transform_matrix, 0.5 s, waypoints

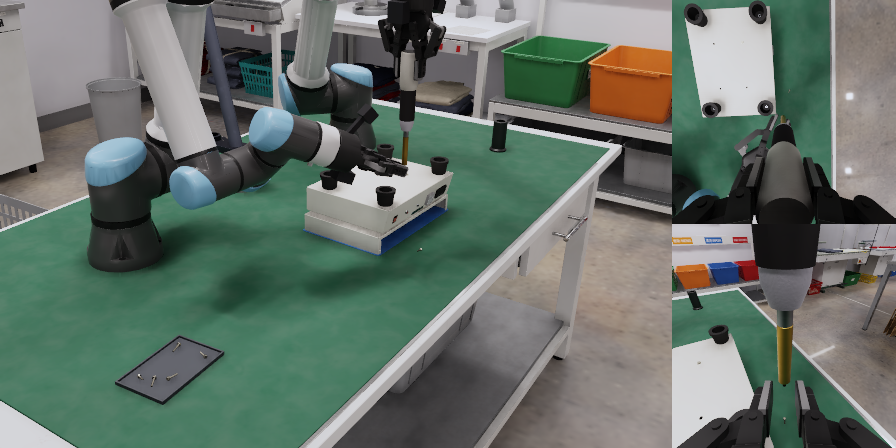R 509 -120 200, 46 79 -40, 87 -50 0, 20. L 524 -99 395, 0 0 -100, 100 -9 0, 34. Camera 1165 -1284 704, -51 75 -43, 83 56 1
right matrix: 0.203 0.866 0.457 0.509 0.345 -0.500 0.794 -0.120 0.917 -0.003 -0.400 0.200; gripper: 0.020
left matrix: 0.085 0.996 0.003 0.524 0.996 -0.085 0.002 -0.099 0.002 0.003 -1.000 0.395; gripper: 0.034

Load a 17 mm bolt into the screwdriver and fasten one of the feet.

right matrix: 0.204 0.866 0.457 0.502 0.341 -0.500 0.796 -0.137 0.918 -0.007 -0.397 0.206
left matrix: 0.086 0.996 0.003 0.524 0.996 -0.086 0.002 -0.100 0.002 0.003 -1.000 0.397; gripper: 0.025
